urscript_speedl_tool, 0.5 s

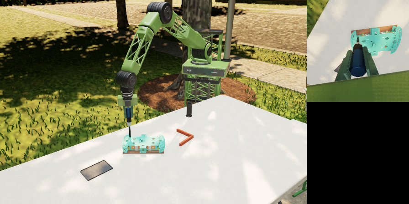R -163 698 1338, -1 100 1, 99 0 10, 28. Base. Camera 1641, -1 41 91, 100 2 0

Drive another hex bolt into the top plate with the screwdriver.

speedl(in_tool([0.000, 0.000, 0.000, 0.00, 0.00, 0.00]), a=5)
rq_move(219)
set_base([0.000, 0.000, 0.000])
